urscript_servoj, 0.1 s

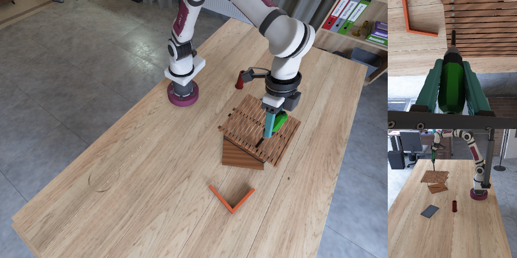R joints 21 20 80 -17 74 -33, 455 -162 307, 28 -5 -96, 18 98 0, 31. Camera 410 -489 725, -28 41 -87, 82 57 0
servoj([0.3685, 0.3544, 1.3997, -0.3030, 1.2924, -0.5724])
rq_move(157)

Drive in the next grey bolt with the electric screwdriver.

servoj([0.3692, 0.3542, 1.4066, -0.2977, 1.2826, -0.5705])
rq_move(254)
